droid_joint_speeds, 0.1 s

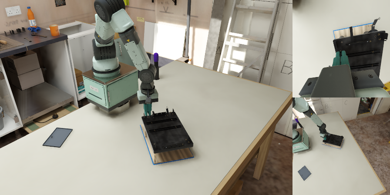R joints 33 40 29 130 -42 25 -112, 342 -72 128, -7 3 -100, 59 81 -2, 6. Camera 1074 -875 838, -59 64 -50, 75 66 -3

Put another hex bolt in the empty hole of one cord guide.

[-0.24, 0.14, -0.13, -0.07, -0.08, -0.09, 0.19, 1.00]
